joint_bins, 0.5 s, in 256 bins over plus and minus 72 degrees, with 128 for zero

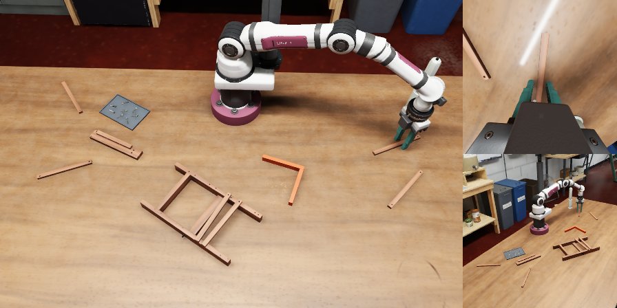R joints -75 68 52 -19 70 121, 138 528 15, 0 0 -100, -91 -42 0, 26. Camera 903 62 1084, -55 -5 -84, -6 100 -3

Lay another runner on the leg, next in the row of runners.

128 128 129 129 127 128 71
